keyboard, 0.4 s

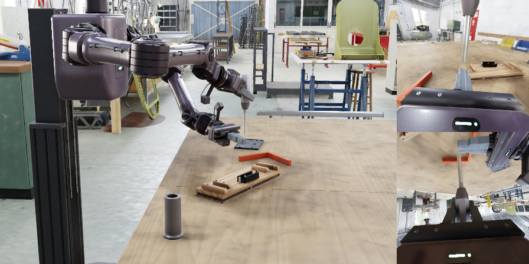R 163 264 1681, 70 54 48, -57 1 82, 29. L 149 416 1683, 60 11 -79, -79 0 -61, 0. Base. Camera 1265, 0 22 97, 100 0 0

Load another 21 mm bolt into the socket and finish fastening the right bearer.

R> d7 r7 s10 x29
